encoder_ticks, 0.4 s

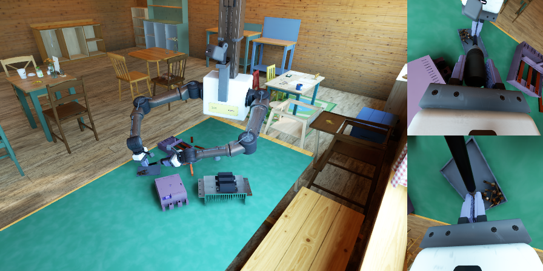R joints 72 55 -90 83 96 -75 113, 531 -367 60, -14 20 -97, 99 5 -13, 4. L joints 72 5 -93 72 121 -28 -45, 535 -201 135, -3 -88 -47, -99 -4 14, 37. Torso joints 301. Base. Camera 1535 409 1024, -80 -30 -53, -36 93 0
2864,2677,1021,2987,3141,1191,3331,4,2867,2109,987,2870,3423,1724,1533,37,301,0,0,2048

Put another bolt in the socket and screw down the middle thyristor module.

2856,2680,1032,2981,3166,1196,3318,4,2866,2109,989,2871,3424,1724,1531,0,301,0,0,2048
